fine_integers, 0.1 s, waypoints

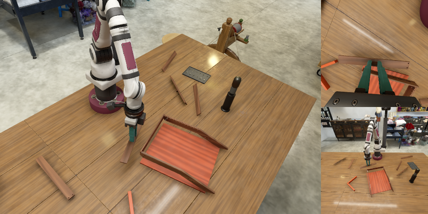R 300 -112 103, -1 -2 -100, -46 89 -2, 17. Camera 682 -484 829, -41 56 -72, 75 65 8
30004,-11210,10262,7416,-30403,294,1700

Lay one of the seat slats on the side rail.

32585,-4804,12173,5401,-30942,-6,1015
